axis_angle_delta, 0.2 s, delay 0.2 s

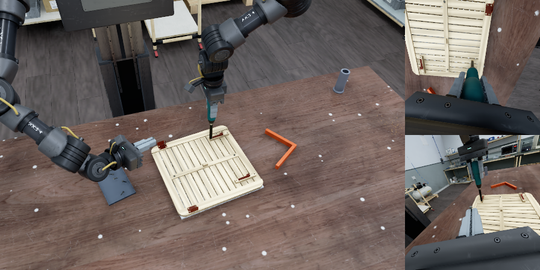R 436 0 155, -41 88 -23, 91 42 0, 2. L 373 229 172, 0 0 -100, -100 5 0, 34. Base. Camera 1189 -86 1007, -63 22 -74, 32 95 1

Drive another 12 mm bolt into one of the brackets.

right position: 0.0 0.0 0.0; gripper: 0.3
left position: 0.0 0.0 -0.3; rotation: -0.08 0.73 -0.68 0.2; gripper: 0.0
base: 0.0 0.0 0.0
